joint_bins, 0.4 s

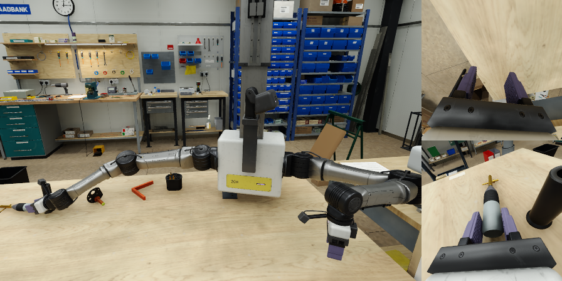R joints 69 82 -94 47 -157 48 100, 344 -979 40, 2 -95 -31, -100 -2 0, 37. L joints 101 60 -89 117 -81 97 -43, 450 290 138, 0 0 -100, -99 17 0, 56. Torso joints 129. Base. Camera 1128 60 689, -92 -21 -32, -22 97 -1

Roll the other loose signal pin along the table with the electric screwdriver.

129 130 129 138 126 140 131 0 128 128 128 128 128 128 128 151 128 128 128 128
